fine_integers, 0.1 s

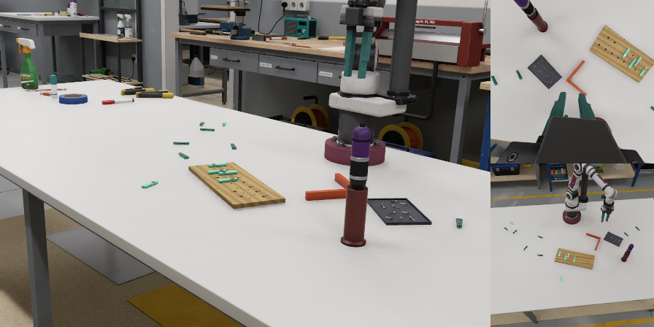R 291 208 1049, 5 -1 -100, 13 -99 2, 24. Camera 1346 1030 1213, -64 -71 -27, -75 66 2
29109,20762,104877,31208,1975,832,2356

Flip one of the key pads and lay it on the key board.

27579,25289,102676,31305,2660,1152,2356
